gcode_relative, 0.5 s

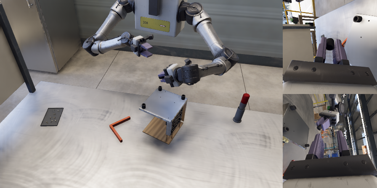R 430 118 379, 41 91 -1, 0 0 100, 33. L 540 252 328, -29 -80 -52, 8 52 -85, 19. Base. Camera 1382 562 960, -68 -35 -64, -45 89 -1

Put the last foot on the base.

T2 G91 G1 X38.3 Y26.4 Z-29.7 A18.8 B-4.6 C3.3 S0.0
